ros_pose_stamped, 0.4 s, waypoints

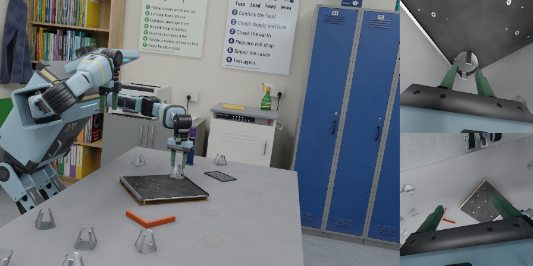R 367 -228 353, 1 0 -100, 0 100 0, 110. L 628 20 90, 0 0 -100, -99 13 0, 43. Base. Camera 1062 -1913 649, -17 97 -20, 97 20 11
right_pose: {position: {x: 0.3665, y: -0.2282, z: 0.3529}, orientation: {x: 0.001, y: 1.000, z: 0.002, w: 0.004}}
right_gripper: {position: 0.1100}
left_pose: {position: {x: 0.6280, y: 0.0198, z: 0.0897}, orientation: {x: 0.660, y: -0.752, z: -0.002, w: 0.000}}
left_gripper: {position: 0.0425}
base: {forward: 0.0000, left: 0.0000, turn_left: 0.000}

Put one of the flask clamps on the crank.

left_pose: {position: {x: 0.6276, y: 0.0206, z: 0.0878}, orientation: {x: 0.659, y: -0.752, z: -0.004, w: 0.001}}
left_gripper: {position: 0.0328}
